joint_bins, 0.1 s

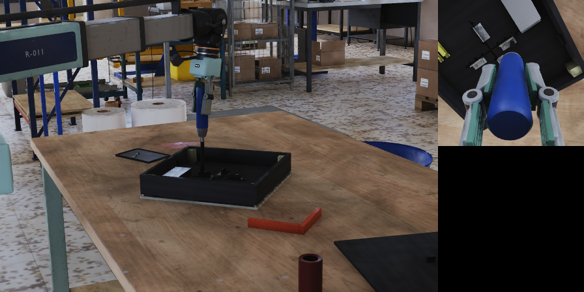R joints -29 91 164 164 1 -101 15, 700 370 205, -16 -6 -99, -25 97 -2, 31. Torso joints 685. Base. Camera 16 -1396 583, 37 90 -25, 92 -39 -2

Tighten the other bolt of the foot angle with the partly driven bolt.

128 128 128 128 128 128 128 57 128 128 128 128
